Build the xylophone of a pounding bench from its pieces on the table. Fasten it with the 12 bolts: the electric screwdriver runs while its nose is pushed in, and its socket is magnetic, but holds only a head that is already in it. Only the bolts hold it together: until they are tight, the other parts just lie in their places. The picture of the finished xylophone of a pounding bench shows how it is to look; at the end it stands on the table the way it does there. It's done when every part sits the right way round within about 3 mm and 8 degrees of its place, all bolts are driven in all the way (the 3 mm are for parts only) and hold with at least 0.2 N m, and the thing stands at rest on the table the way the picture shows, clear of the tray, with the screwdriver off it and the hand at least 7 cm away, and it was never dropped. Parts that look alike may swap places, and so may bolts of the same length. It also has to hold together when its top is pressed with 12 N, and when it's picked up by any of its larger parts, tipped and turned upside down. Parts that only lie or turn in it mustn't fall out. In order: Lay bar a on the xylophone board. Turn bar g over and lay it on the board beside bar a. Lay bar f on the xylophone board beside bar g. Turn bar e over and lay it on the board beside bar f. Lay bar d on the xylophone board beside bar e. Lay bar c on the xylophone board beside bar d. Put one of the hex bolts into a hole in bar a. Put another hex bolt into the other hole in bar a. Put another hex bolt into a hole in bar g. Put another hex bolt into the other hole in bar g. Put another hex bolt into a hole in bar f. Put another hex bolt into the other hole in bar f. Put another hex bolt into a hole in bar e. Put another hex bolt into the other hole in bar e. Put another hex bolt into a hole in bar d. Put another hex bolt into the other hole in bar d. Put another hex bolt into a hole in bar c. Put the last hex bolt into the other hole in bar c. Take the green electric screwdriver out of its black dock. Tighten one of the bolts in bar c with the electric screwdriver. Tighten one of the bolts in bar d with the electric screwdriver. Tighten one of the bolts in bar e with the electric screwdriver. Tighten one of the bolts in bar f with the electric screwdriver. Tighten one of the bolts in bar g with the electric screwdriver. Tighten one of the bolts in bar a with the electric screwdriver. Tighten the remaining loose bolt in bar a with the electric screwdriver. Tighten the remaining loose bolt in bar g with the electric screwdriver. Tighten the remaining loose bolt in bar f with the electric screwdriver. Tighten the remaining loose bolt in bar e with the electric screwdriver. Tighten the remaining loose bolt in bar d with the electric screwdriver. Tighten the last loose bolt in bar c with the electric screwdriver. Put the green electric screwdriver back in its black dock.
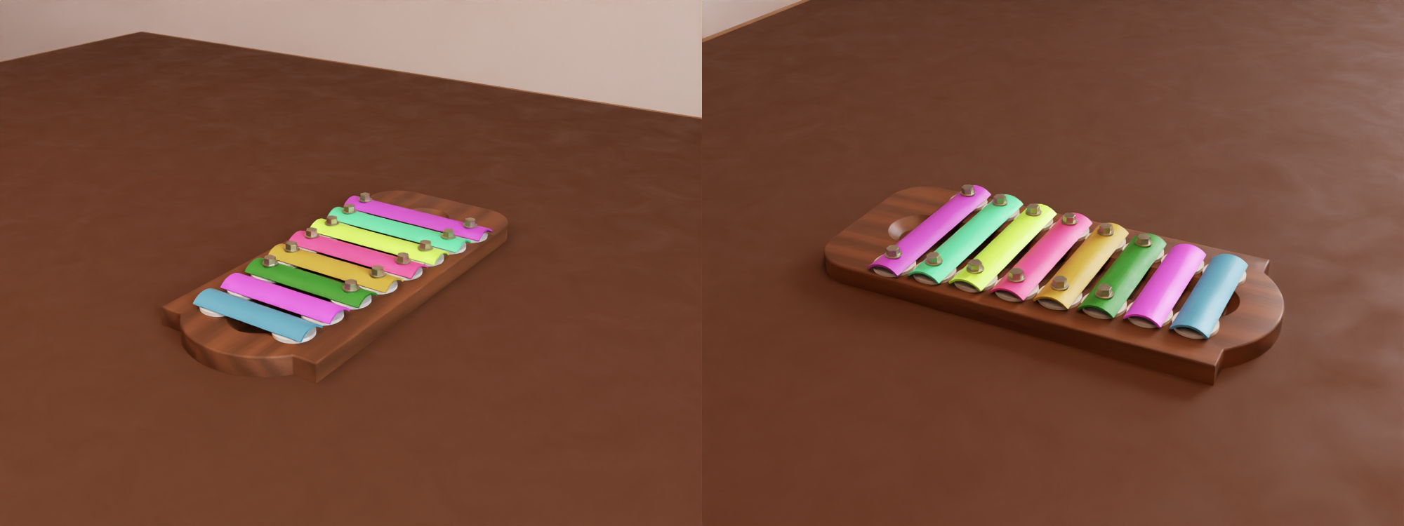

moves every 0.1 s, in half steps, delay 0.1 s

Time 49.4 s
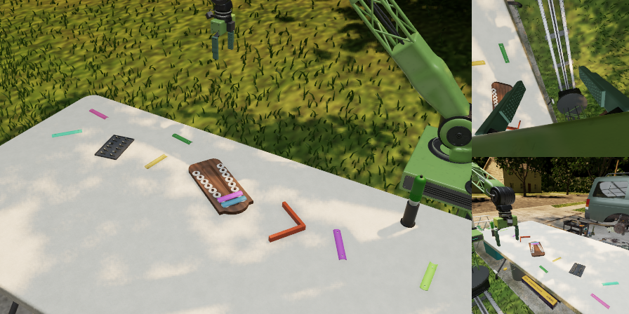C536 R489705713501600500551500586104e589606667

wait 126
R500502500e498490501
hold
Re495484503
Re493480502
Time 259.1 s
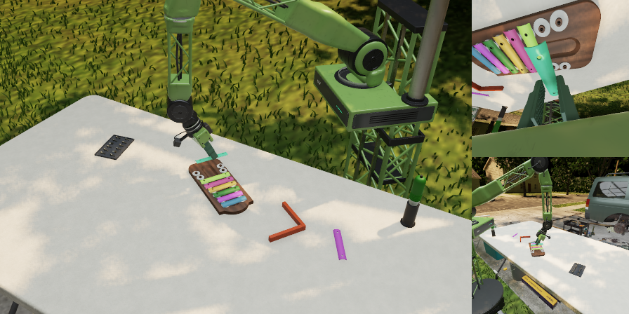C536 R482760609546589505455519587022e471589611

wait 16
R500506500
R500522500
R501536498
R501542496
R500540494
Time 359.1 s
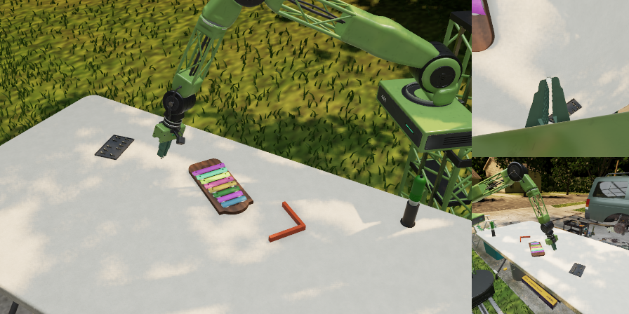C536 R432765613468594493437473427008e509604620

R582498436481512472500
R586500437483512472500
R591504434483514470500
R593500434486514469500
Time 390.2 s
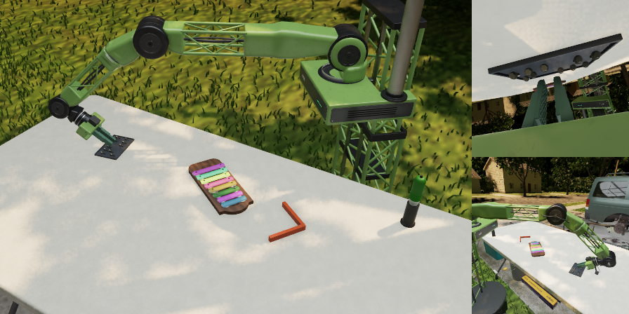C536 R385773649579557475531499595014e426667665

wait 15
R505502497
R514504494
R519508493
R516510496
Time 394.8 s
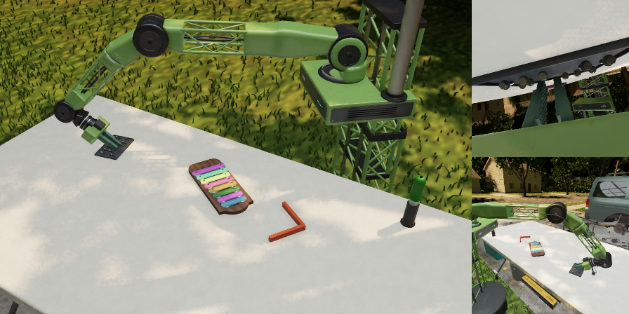C536 R389777647579557475531499595014e426665664

R489484503
R486486505
R486490505
R488494505
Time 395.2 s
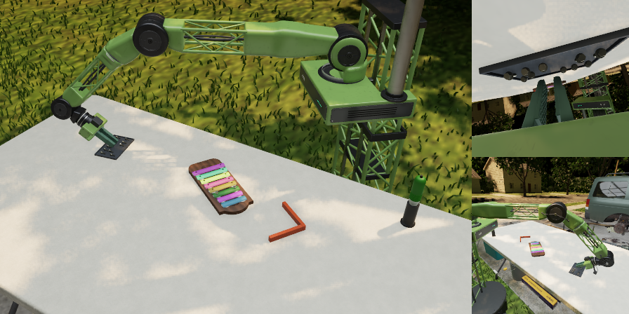C536 R386773649579557475531499595014e426665664

R491496504
R493498502
hold
R498500499
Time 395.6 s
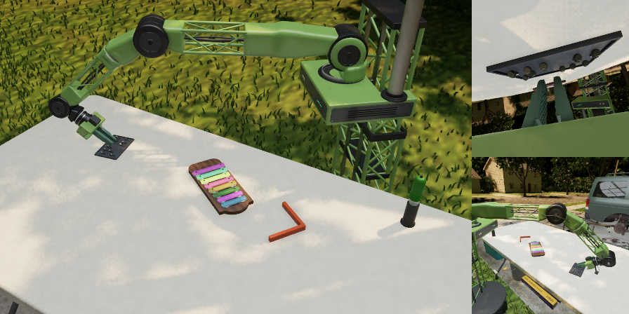C536 R385773649579557475531499595014e426666665

R498500499
hold
hold
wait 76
R498502499
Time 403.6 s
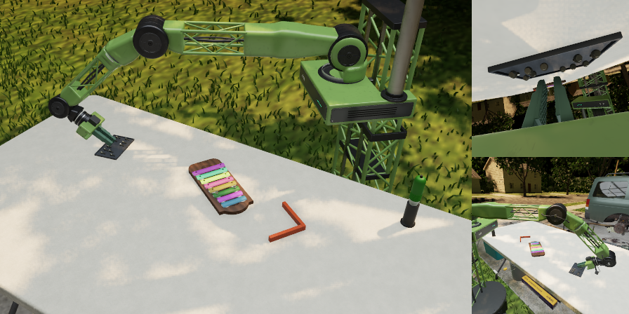C536 R385773649579557475531499595014e426667665

hold
hold
hold
hold
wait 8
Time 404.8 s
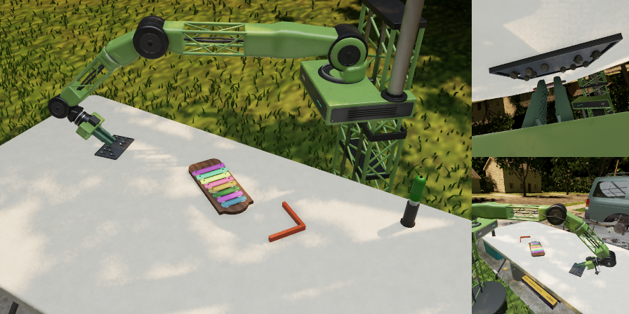C536 R384773649579557475531499595014e426667665

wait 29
R504502499
R512504495
R517508492
R518510495
R513510497
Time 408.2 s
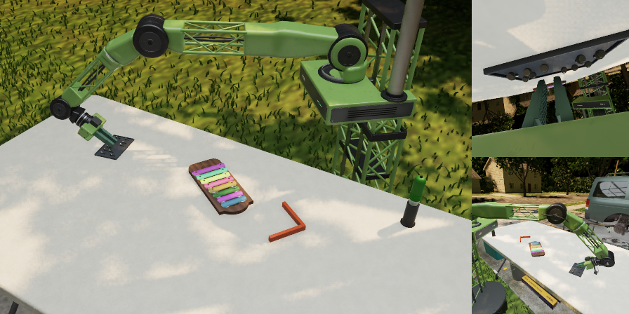C536 R387775648579557475531499595014e426665664

R507510498
R502508499
R502506501
hold
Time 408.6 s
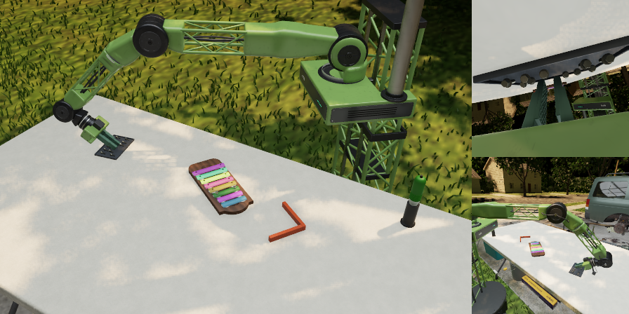C536 R389776647579557475531499595014e426665664

R500502500
R500502500
hold
hold
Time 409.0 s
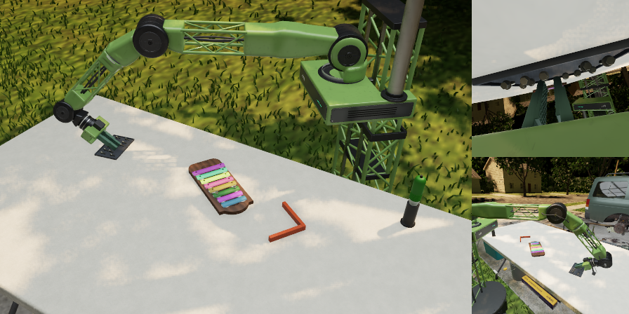C536 R389777647579557475531499595014e426666664

hold
hold
R500500500498500499486
hold
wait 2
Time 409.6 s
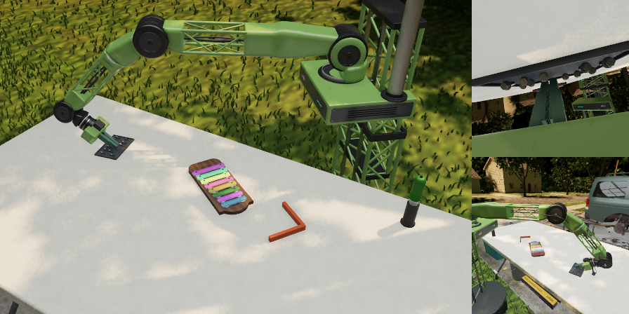C536 R389777648579556475531500595000e426666664

hold
hold
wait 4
R500500500500500500514
hold
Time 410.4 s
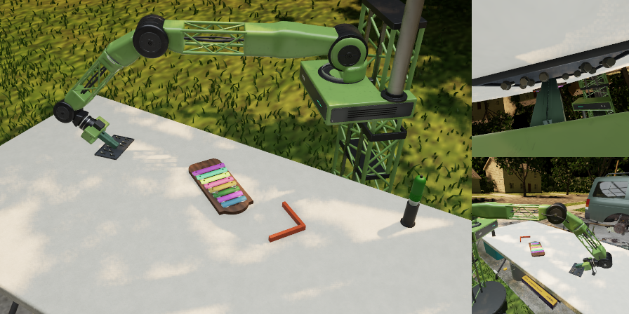C536 R389777648579556475531500595006e426666664

hold
hold
R500496500
R496492501
R491488502
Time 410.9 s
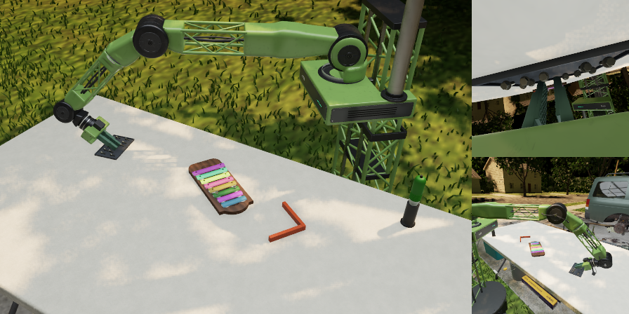C536 R389776648579556475531500595014e426665664

R486486505
R486488505
R489492503
R491496502
